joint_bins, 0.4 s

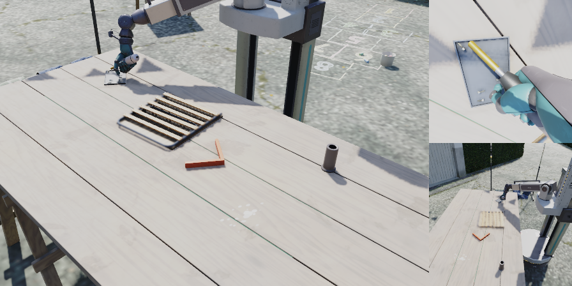R joints 39 71 107 27 -66 126, 592 -307 41, 84 21 -49, -53 14 -84, 0, tips 34 65 102, 19 31 74, 6 29 74, -8 26 69, -21 27 70. Torso joints 691. Base. Camera 1573 1208 853, -61 -56 -56, -68 73 1

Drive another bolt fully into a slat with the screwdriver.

125 130 135 123 122 131 0 128 128 128 129 129 128 127 128 128 128 128 128 128 128 128 128 128 128 128
